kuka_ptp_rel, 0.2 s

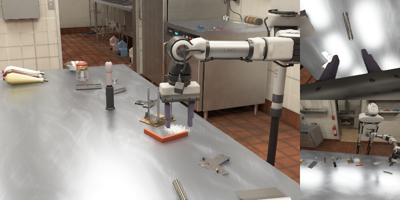R joints -62 94 89 73 86 92 90, 801 260 217, 0 0 -100, 98 -20 0, 56. Torso joints 677. Base. Camera 1279 1298 648, -33 -89 -30, -94 35 -1

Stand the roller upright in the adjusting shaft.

PTP_REL {A1 0.02, A2 -0.03, A3 0.01, A4 -0.09, A5 0.00, A6 -0.01, A7 0.07}
SET_base({forward 4.0, left 19.1, turn_left 0.00})
